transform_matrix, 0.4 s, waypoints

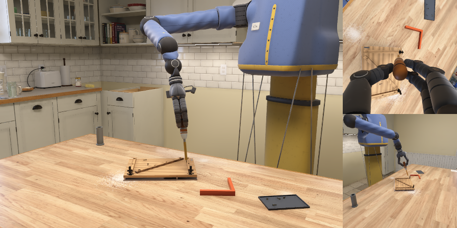R 739 74 228, 7 36 -93, 52 78 34, 18, tips 0 -25 175, 15 19 177, -15 12 176. Base. Camera 1505 1152 523, -54 -82 -19, -83 55 0
matrix: -0.849 0.524 0.070 0.739 0.512 0.780 0.360 0.074 0.134 0.342 -0.930 0.228; gripper: 0.018; thumb: 0.000 -0.025 0.175; index: 0.015 0.019 0.177; middle: -0.015 0.012 0.176
base: 0.000 0.000 0.000

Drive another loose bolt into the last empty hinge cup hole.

matrix: -0.997 0.081 0.004 0.753 0.080 0.980 0.184 0.112 0.011 0.184 -0.983 0.242; gripper: 0.003; thumb: 0.000 -0.005 0.167; index: 0.015 -0.003 0.167; middle: -0.015 0.005 0.173
